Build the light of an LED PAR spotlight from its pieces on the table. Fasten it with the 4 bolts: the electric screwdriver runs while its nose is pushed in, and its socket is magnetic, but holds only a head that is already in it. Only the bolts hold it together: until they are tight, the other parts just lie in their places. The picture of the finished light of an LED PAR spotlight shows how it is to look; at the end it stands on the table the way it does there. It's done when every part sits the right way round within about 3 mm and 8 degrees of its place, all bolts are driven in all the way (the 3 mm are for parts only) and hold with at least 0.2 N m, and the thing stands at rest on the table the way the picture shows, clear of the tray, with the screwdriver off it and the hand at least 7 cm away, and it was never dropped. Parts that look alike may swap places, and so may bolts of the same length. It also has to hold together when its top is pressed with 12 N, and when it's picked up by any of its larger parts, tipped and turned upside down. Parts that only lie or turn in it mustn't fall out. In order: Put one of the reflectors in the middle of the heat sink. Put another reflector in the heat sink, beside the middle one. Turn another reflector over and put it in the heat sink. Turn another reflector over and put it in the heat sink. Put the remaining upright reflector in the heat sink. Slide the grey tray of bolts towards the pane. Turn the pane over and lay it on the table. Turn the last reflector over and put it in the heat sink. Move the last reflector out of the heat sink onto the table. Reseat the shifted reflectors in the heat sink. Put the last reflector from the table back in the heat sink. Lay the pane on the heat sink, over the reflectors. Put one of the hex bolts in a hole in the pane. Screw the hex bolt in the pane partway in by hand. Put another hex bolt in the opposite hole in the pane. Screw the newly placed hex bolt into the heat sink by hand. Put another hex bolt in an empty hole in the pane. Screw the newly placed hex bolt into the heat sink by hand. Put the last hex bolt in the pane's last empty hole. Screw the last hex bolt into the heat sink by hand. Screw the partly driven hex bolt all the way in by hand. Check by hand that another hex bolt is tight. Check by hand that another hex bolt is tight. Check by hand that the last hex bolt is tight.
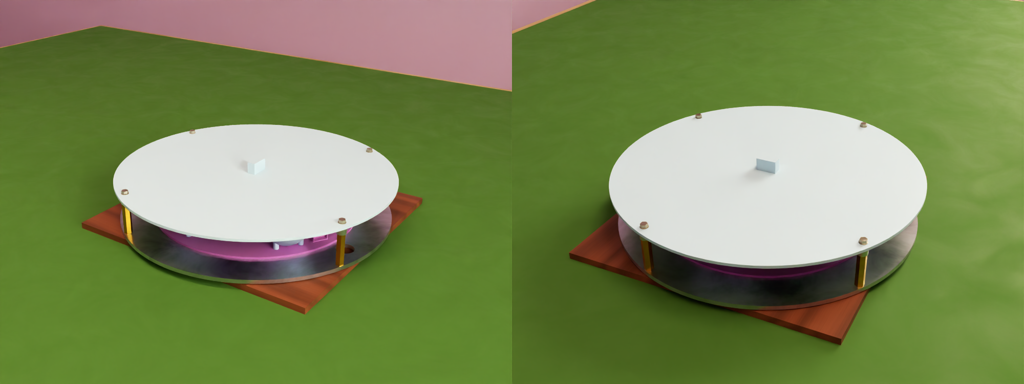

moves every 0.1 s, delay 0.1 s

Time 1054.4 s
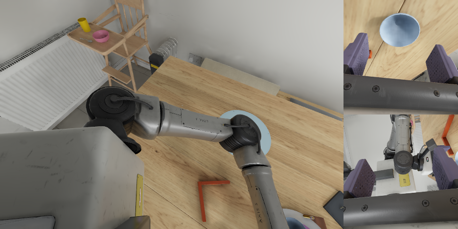C560 R604593178469508595506600494088e541612122 L552640205490599495478493403088e554601289

hold
L500500500500499500500
L502500500500497499500
L504499500500494499500
L506499501500490499500
L507499502501487498500
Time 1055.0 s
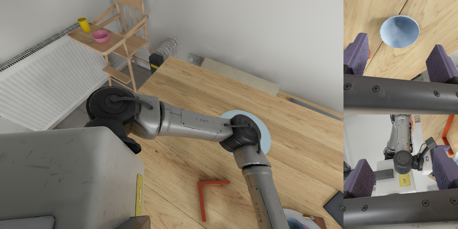C560 R604593178469508595506600494088e541612122 L553640205491599494486493401088e554601289

L509499502501484497500
L511498502500481497500
L513497502500478497500
L514497503499475496500e502495505
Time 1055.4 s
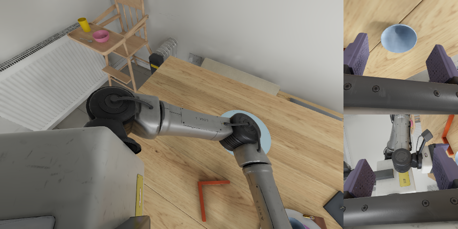C560 R604593178469508595506600494088e541612122 L557639206497600493513494401088e554601290

L515497503499473496500
L516496504498471496500e502493506
L518495504498469496500
L519494505497468496500e502493507
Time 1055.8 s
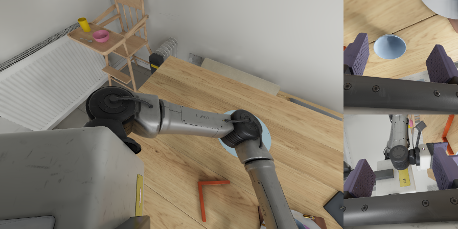C560 R604593178469508595506600494088e541612122 L564637208506599492551490415088e555598293

L520494506495466496500
L520493506494464495500e502493508
L520493505493464495500e502492507
L521492506493464495500e502491507
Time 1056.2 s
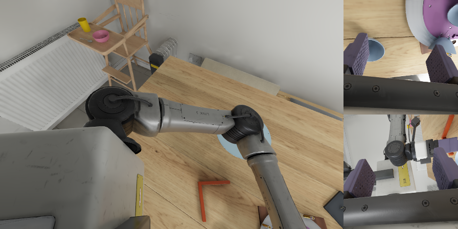C560 R604593178469508595506600494088e541612122 L572634210518598490585480451088e556595296

L521491507491463496500e501493507
L521490507490463496500e501493508
L521490507489463496500e501493507
L521490507488464496500e501493507
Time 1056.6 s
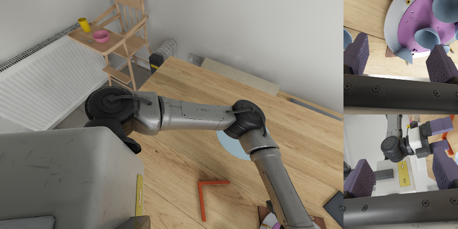C560 R604594178469508595506600494088e541612122 L581631213529595489596471504088e556593299

L520489507487466496500e501493508
L519489507487467496500e501494507
L518489507486468496500e501494507
L517489507486470496500e500494507
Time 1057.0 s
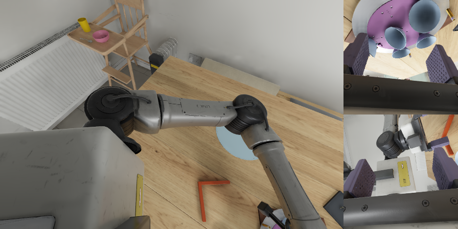C560 R604593178469508595506600494088e541612122 L589626216540591488580472553088e557590301

L516489507486472496500e500494506
L515489507487474497500e500494506
L514491506487477497500e500495505
L512491505488479497500e500495505
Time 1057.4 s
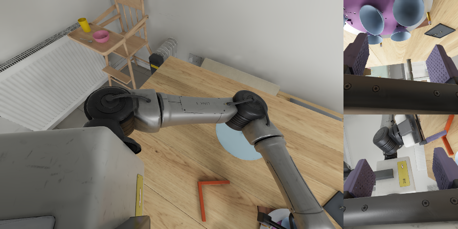C560 R604594178469508595506600494088e541612122 L595623219548587488553482583088e557588304

L511491505489481497500e500496504
L509492505490484498500e500497504
L508493504491487498500
L506495503493489498500e500497503
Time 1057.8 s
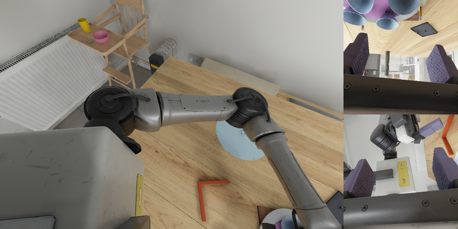C560 R604594178469508595506600494088e540612122 L599619220554583488531494595088e557587305

L505496502494492499500
L503497502496495499500
L502499501498497499500
hold
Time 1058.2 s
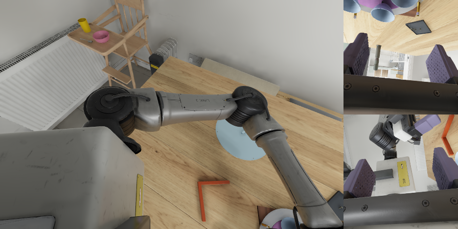C560 R604594178469508595506600494088e540612122 L600618221557581488522499598088e556587306

hold
hold
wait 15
L500505501
L500513501
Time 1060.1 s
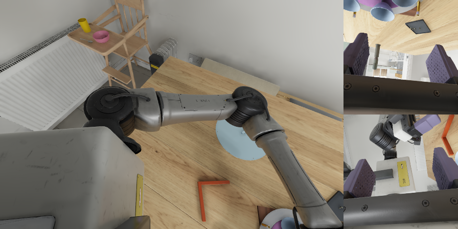C560 R604594178469508595506600494088e540612122 L600618221557581488522499598088e556587306

L499522501500500501500
L499528500e498512500
L500528500
L501524500
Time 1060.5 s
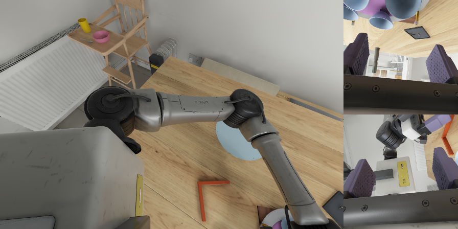C560 R604594178469508595506600494088e541612122 L600627221556582488522500598088e555591306

L500515500
hold
hold
L500500500
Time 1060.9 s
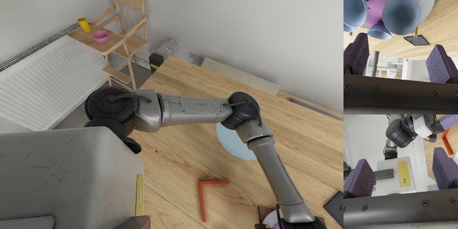C560 R604593178469508595506600494088e541612122 L600632221556582488522500598088e555594306

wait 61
L503503499500500500486
L507510497500499499500
L511516496
L514518496
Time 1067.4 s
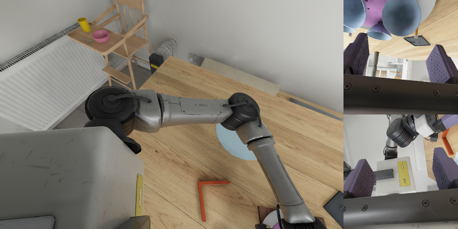C560 R604593178469508595506600494088e541612122 L602635220557581488521500598088e555595304

L514519497500499499500
L511521496
L507521497
L504518499
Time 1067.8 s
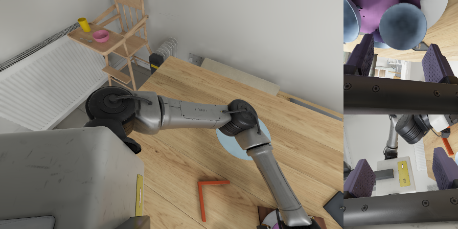C560 R604593178469508595506600494088e541612122 L607643219558581489520499598074e554599301

R500500500 L501515500
L499510500
L499507500
L500505500
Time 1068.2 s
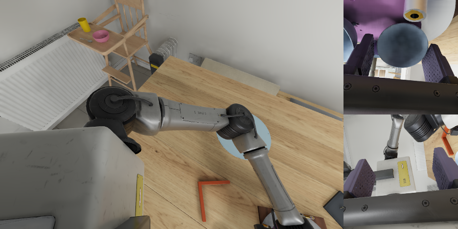C560 R604593178469508595506600494088e541612122 L608649219558581488520499598074e553602300

L500505501
L500504501
L500503501
L500501500
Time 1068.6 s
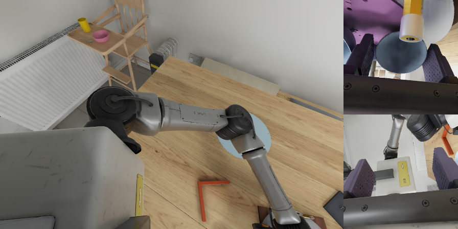C560 R604593178469508595506600494088e541612122 L608651219558581488520499598074e553603300

hold
L500500500500500500481
hold
hold
hold
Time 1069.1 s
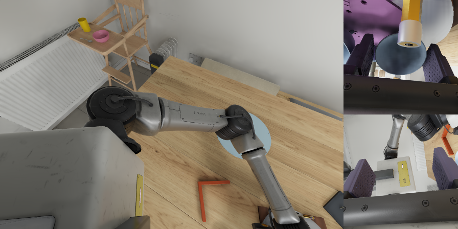C560 R604593178469508595506600494088e541612122 L608651219558581488520499598072e553603300

hold
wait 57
R500500500500500500460
R500502501497502502460 L500497500
R499506504492504504460 L499493500
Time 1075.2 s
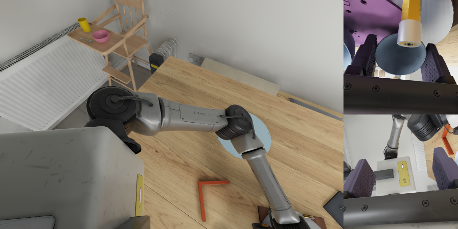C560 R604593178470508595506600494088e540612121 L608651219558581489520499598066e553603300

R499510506486506508500 L499489500
R499514508480508511500 L500487501
R499516510477509513460 L500484503500499501500e503488504
R499518510475510514460 L499481505500498502500
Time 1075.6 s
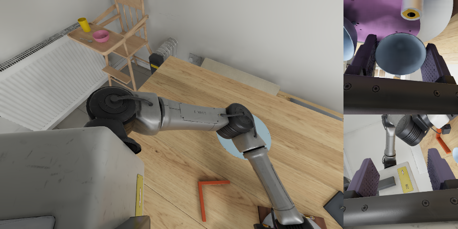C560 R603598181476526594492595471065e539608117 L608646219558581488520499598066e554600301

R499519510475511514460 L498479508499497504500
R498518510475511514460 L496480513499496507500
R497518510475512513460 L495482517500495509500
R497517510475514512467 L495486519500494510500
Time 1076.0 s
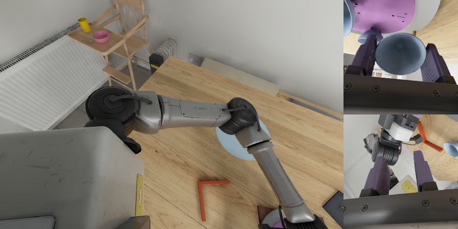C560 R603606185482554582467576443029e540603115 L606638223552585490516502599066e555595305

R497518509476516511500 L493489520499494511500
R498518509477517510500 L492491522499493511500
R499518510477518509500 L492492523499493512500
R499517510477519508500 L493491522499493512500
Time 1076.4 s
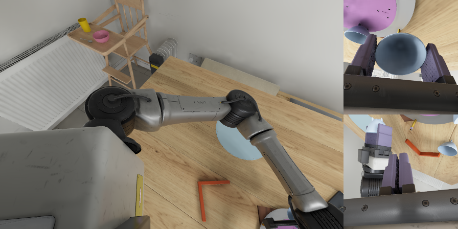C560 R602613189488577563443547433000e543599116 L603634232539592494506504600066e554593311

R498516508478520506500 L493491523500493512500
R498516507478521504500 L492491523500493512500
R499516507478521503500 L491491523499492512500
R499517508479522503500 L492491523499492512500
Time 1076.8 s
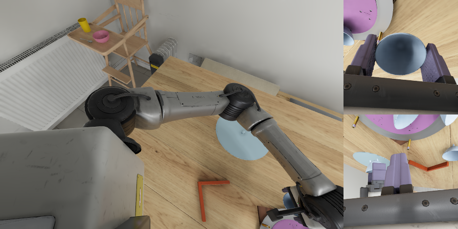C560 R601620193496593538421521442000e548596120 L600630241524597496495505600066e553592317

R499517507480521502500 L493491524500493512500
R498518507481520502500e513496518 L492491523500493512500
R498517506484516501500 L492491523499493512500
R498515505488512501500 L492491523499493512500
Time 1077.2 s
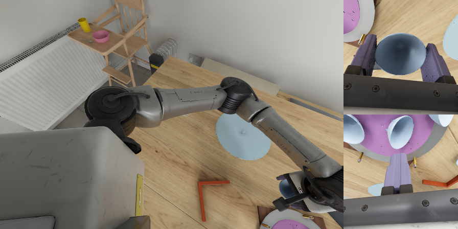C560 R601627197500599511407504464000e553594127 L596626251507600497483504598066e551590322

R498512503492508501500 L492491522499493512500
R498510501495505501500 L493492521499493511500
R499508500498503500500 L494493518500494510500e497491511
R500506500499501500500 L495493515500495509500e499485511
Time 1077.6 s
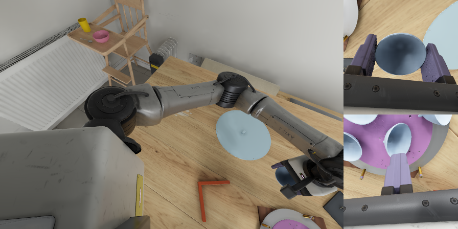C560 R600632198500600500403500474000e554596130 L593622260491600495473502596066e550588327

R500505500 L496493512500496507500
R500504500 L497495510500496506500
R499502500 L497497506
L499499502
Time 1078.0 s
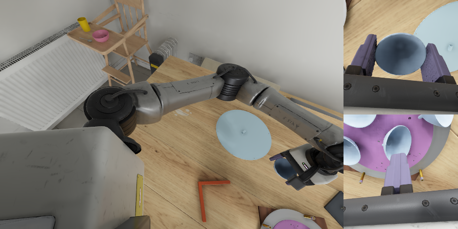C560 R600633198500600500403500474000e554596130 L592618265482598495467499594066e549584330

hold
hold
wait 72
R500501500
R500507500
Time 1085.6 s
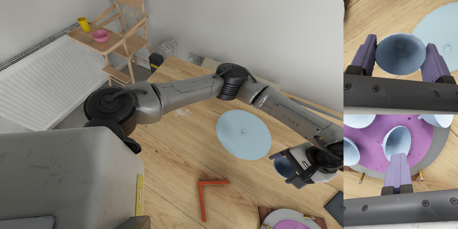C560 R600633198500600500403500474000e554596130 L592618265482598495467499595066e549584330

R500514501
R500517501
R500516501
R500513501e498502501
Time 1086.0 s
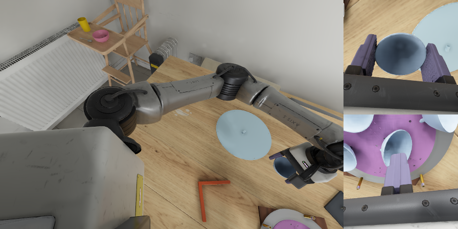C560 R600639198500600500403500474000e553599131 L592618265482598495467499595066e549584330

R500510501
R500507500
R499506500
R500503500
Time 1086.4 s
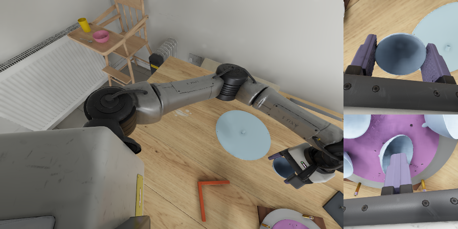C560 R600644198500600500403500474000e553600131 L592620265482598495467499595066e549585330

R501502500
R503501500
R504501501
R506500502
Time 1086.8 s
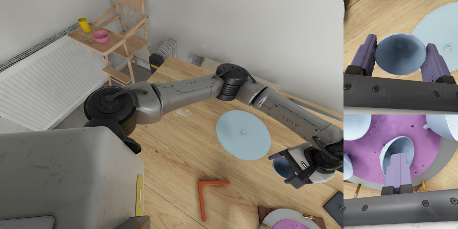C560 R601644198500600500403500474000e553601132 L592619265482598495467499595066e549585330

R507500502
R507499502
R506500501
R506500501
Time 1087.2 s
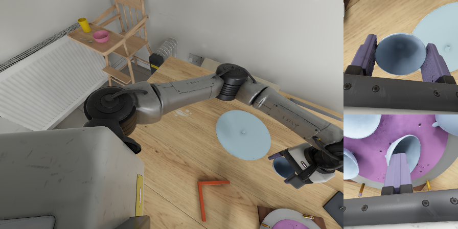C560 R603644199500600500403500474000e554600134 L592619265482598495467499595066e549585330

R506500502
R507499502
R507499502
R507500501
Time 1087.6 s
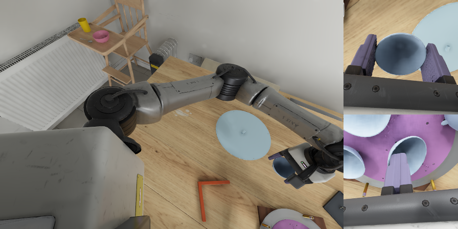C560 R606644200500600500403500474000e555600136 L592619265482598495467499595066e549585330

R507500501
R506500502
R506500502
hold
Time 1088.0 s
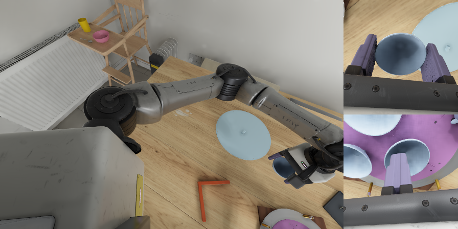C560 R609644200500600500403500474000e556600138 L592619265482598495467499595066e549585330

hold
R500500500
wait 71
R500498500500498500540
R500493500499494499540
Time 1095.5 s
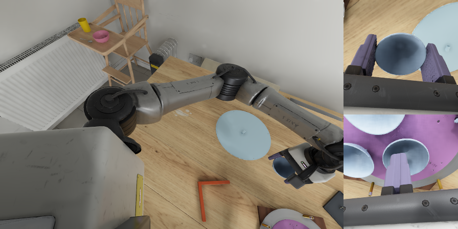C560 R609644201500600500403500474000e556600138 L592619265482598495467499595066e549585330

R500489499498490499540
R499490499498485498540
R499494499497481498540
R498497500497479497540
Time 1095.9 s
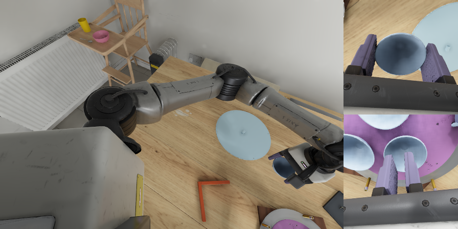C560 R609641200502600497409501458024e557597137 L592619265482598495467499595066e549585330

R499498500497479497540
R499498500497480497539e501493497
R499498499496480497500
R499498499496480497500
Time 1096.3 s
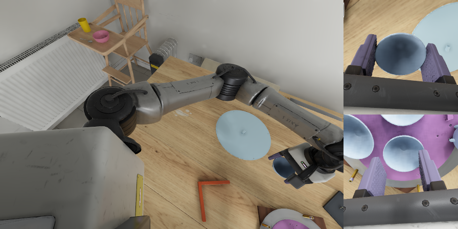C560 R608640200508600494425502433060e557595136 L592620265482598495467499595066e549585330

R499499499497480498500
R499499500498482498500
R499499500498485498500
R500499500498489499500
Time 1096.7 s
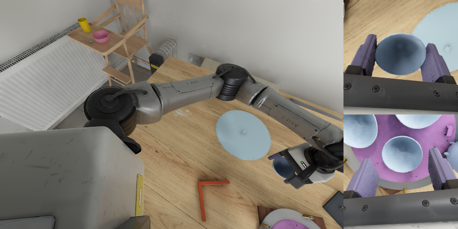C560 R608639200513599493447501415076e557594135 L592620265482598495467499595066e549585330

R500500500499493499500
R500500501499495499500
hold
R500500500500497500500
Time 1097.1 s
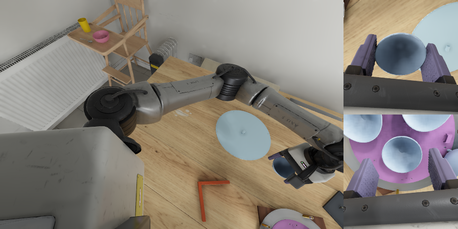C560 R607639200515599492456500410076e557593134 L592620265482598495467499595066e549585330

hold
R500500499500499500500
R500500500
hold
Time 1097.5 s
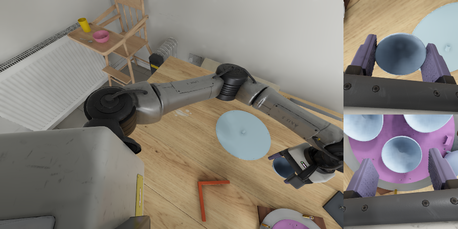C560 R607639200516599493458500409076e557593134 L592620265482598495467499595066e549585330

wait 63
R500504500
R500512499
R500518499
R499518500e499505501
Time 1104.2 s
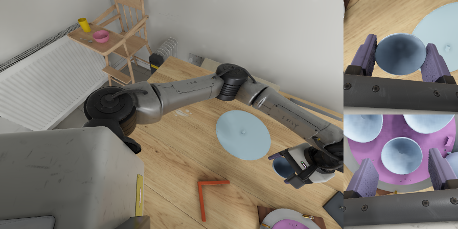C560 R608642199516599493457500410076e556595134 L592620265482598495467499595066e549585330

R499514500
R500510500
R500508500
R500505501
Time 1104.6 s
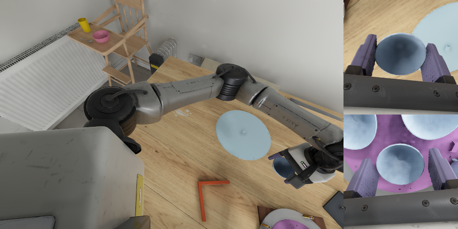C560 R607648199515599493457500409076e556597135 L592619265482598495467499595066e549585330

R500504500
R500503500
R500503500
hold
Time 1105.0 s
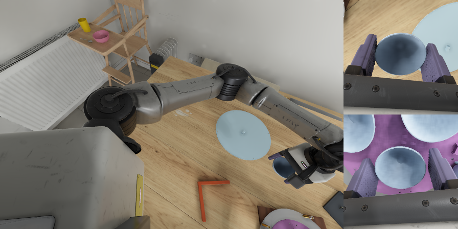C560 R607649199516599493457500409076e556597135 L592619265482598495467499595066e549585330

hold
R500500500500499500479
hold
hold
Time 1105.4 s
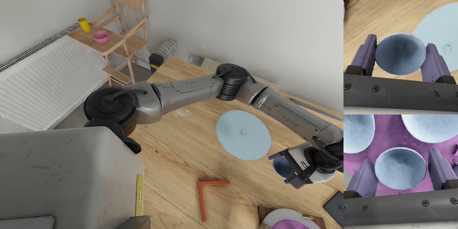C560 R607650199516599493458500409076e556597135 L592619265482598495467499595066e549585330

hold
hold
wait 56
R500498500
R500493500
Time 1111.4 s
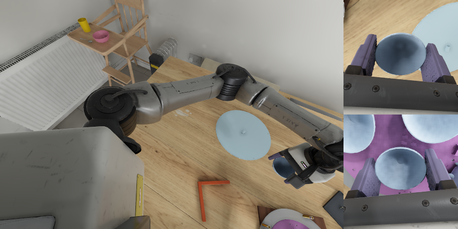C560 R607650199516599493458500409066e556597135 L592619265482598495467499595066e549585330

R500487500500501500500
R500486501
R500489501500501500500
R500493501
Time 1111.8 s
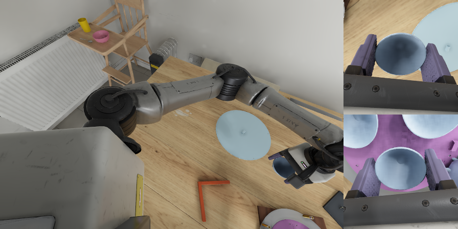C560 R607645200516598493457500409066e556595134 L592619265482598495467499595066e549585330

R500495501500501500500
R500496502
R500497502
R500498501
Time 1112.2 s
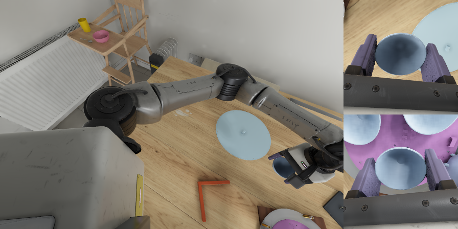C560 R607643200516598492456500410066e557595135 L592619265482598495467499595066e549585330

hold
hold
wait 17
R501501500499500499500
R501504500497500496500
